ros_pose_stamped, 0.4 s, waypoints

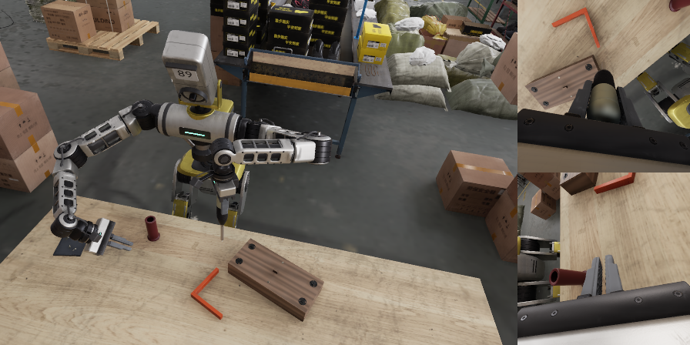R 455 -130 114, -29 72 -63, 92 2 -40, 7. L 370 178 312, 0 -1 -100, -85 -53 0, 36. Base. Camera 1074 384 1077, -75 -11 -65, -20 98 7
right_pose: {position: {x: 0.4547, y: -0.1295, z: 0.1143}, orientation: {x: -0.686, y: -0.588, z: -0.137, w: 0.407}}
right_gripper: {position: 0.0071}
left_pose: {position: {x: 0.3699, y: 0.1784, z: 0.3119}, orientation: {x: 0.875, y: -0.484, z: 0.003, w: 0.001}}
left_gripper: {position: 0.0357}
base: {forward: 0.0000, left: 0.0000, turn_left: 0.000}

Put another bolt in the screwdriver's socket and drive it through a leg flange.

right_pose: {position: {x: 0.4468, y: -0.2233, z: 0.0957}, orientation: {x: -0.823, y: -0.492, z: -0.025, w: 0.281}}
right_gripper: {position: 0.0086}
left_pose: {position: {x: 0.3218, y: 0.2538, z: 0.2899}, orientation: {x: 0.875, y: -0.484, z: 0.000, w: 0.001}}
left_gripper: {position: 0.0256}
